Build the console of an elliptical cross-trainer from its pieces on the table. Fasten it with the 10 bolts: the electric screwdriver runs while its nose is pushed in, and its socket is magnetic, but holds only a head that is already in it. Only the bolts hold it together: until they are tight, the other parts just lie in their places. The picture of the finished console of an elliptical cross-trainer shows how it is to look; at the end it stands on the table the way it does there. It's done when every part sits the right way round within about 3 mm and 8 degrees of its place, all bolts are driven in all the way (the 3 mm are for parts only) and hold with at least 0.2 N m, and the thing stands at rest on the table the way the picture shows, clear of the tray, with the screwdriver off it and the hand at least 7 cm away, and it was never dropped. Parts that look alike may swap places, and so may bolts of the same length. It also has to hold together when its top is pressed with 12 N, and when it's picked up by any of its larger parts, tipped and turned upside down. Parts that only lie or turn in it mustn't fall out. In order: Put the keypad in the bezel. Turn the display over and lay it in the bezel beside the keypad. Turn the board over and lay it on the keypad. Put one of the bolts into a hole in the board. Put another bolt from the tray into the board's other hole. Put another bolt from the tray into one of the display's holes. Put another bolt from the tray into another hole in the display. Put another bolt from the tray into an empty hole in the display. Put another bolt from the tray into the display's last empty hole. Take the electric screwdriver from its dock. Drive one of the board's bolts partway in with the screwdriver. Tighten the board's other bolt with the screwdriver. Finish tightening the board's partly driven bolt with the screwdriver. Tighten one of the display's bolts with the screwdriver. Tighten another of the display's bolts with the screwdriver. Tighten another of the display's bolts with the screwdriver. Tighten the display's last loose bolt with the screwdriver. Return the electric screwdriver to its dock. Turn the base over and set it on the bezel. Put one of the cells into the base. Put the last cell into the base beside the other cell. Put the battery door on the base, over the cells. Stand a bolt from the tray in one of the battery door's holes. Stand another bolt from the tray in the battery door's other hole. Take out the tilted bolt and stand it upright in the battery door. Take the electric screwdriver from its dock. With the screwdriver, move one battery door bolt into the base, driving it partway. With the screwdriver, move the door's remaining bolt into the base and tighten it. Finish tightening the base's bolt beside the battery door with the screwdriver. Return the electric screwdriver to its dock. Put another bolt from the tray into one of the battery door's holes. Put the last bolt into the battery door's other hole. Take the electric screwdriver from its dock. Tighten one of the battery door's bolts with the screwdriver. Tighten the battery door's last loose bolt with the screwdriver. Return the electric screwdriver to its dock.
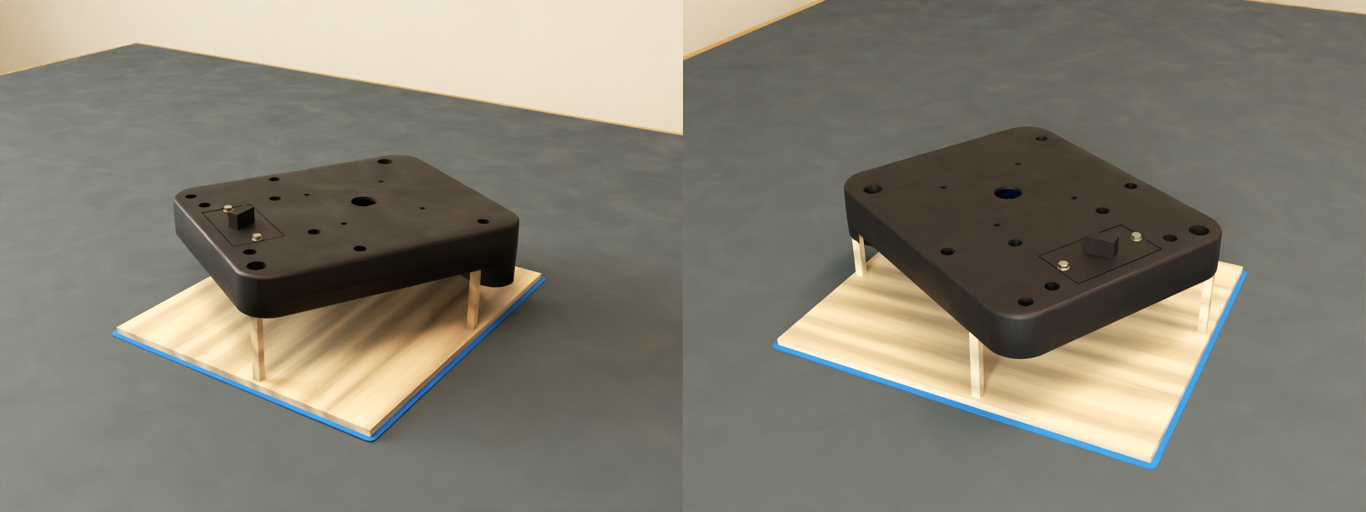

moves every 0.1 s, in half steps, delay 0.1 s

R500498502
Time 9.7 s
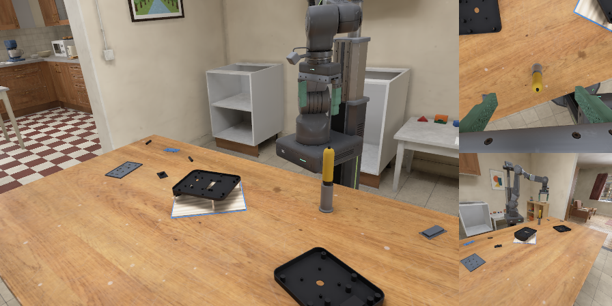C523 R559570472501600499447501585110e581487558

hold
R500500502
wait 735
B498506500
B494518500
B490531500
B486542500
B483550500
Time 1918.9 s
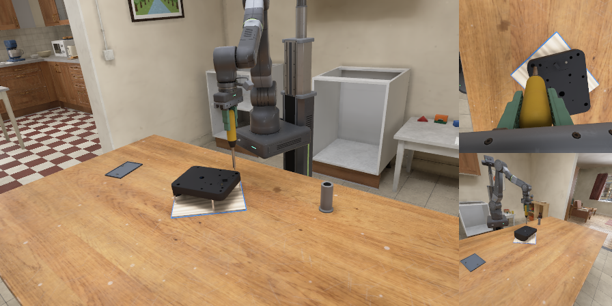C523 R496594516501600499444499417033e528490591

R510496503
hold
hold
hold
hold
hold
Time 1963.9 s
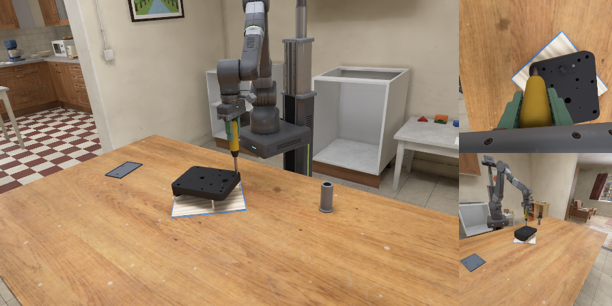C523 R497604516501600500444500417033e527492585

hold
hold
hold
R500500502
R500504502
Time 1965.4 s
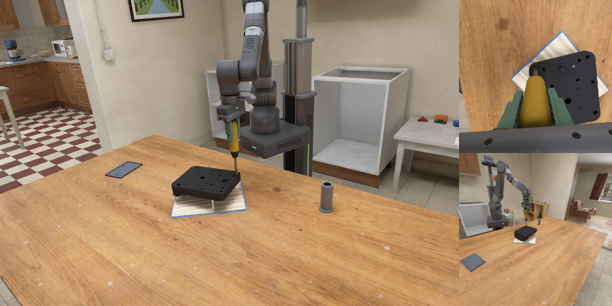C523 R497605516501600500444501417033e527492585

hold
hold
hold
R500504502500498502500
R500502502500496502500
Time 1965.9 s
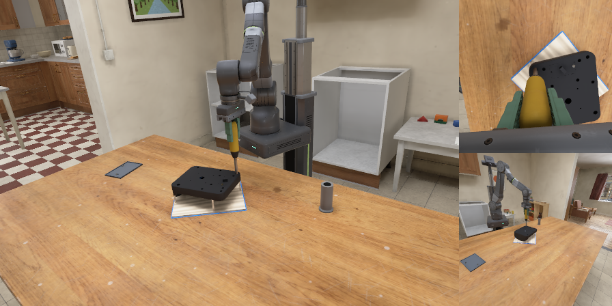C523 R497605516501600500444501417033e527492585

R499500504500494502500
R500498502
R500498502500498500500
R500498502
R499496504
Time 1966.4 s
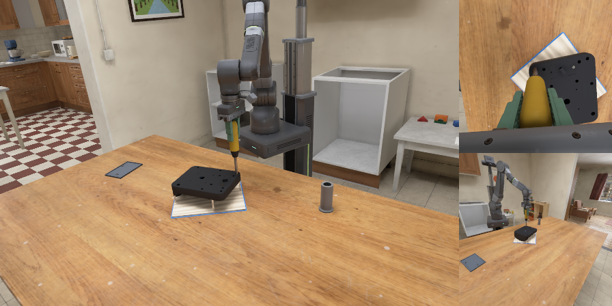C523 R497604516501600500447500415033e527492585

hold
R500494502
R500492502
R500490502
R499486504
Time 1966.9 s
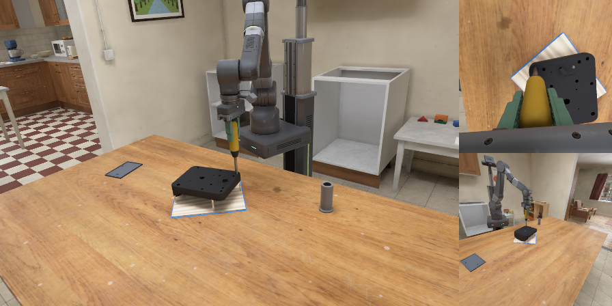C523 R497604516501600500447501415033e527492585

R499484504
R502480502
R502476502
R502474502
R504476501
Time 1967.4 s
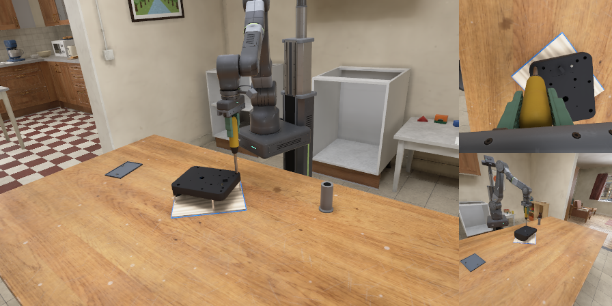C523 R497600516501600500447500415033e528491588

R504480499
R504486499
R504492501
hold
hold
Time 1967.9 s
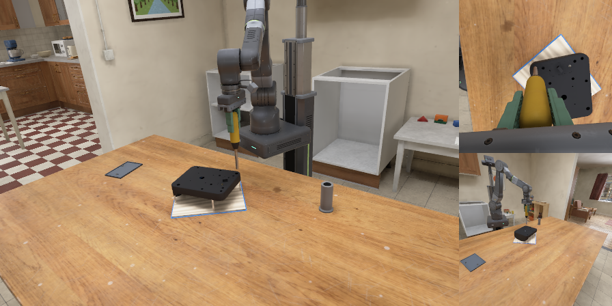C523 R498596516501600500447500415033e529490589

hold
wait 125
R500488498502496502500
R501474492505490505500
R502474488507488505500
R500484488506488503500
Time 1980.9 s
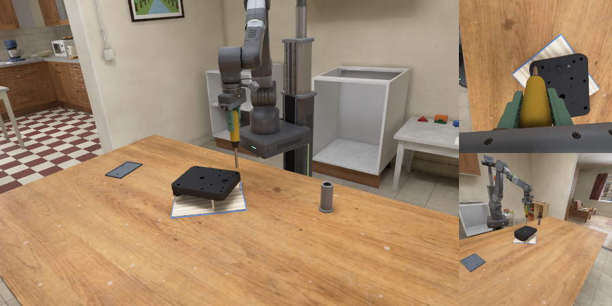C523 R498594515499600502450501413033e529491589

R498492488504490503500
R496496485504492503500
R498498484504494503500
R498498484504494503500
R498498484504494503500
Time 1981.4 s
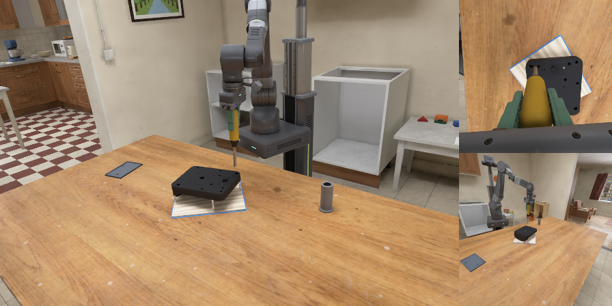C523 R498592510496600507458504409033e529493584

R497498483504494503500
R497496483504494503500
R496498485504494503500
R497498483504494503500
R497496483504492503500
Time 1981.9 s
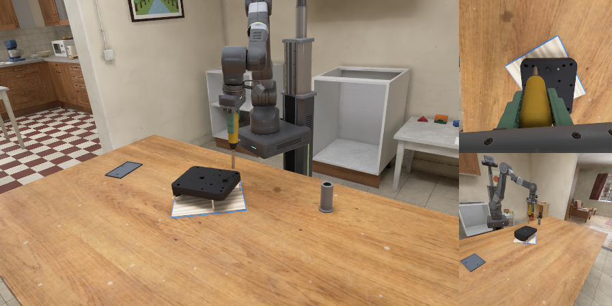C523 R497592505493599511464507407033e529495578

R498496486504492503500
R498498486504494503500
R498498484504494503500
R499498482504494503500
R499496482504494503500
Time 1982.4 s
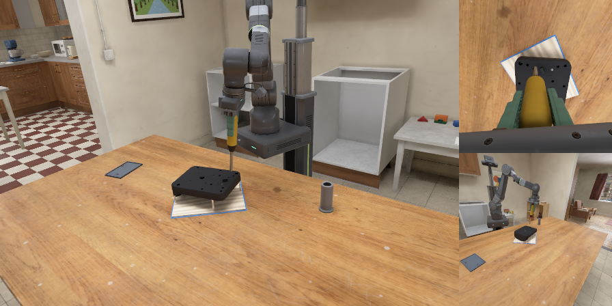C523 R496593500490598514470510405033e529498572

R497496483504494503500
R497496483504494503500
R498498484504494503500
R498498484504494503500
R498496484504494503500
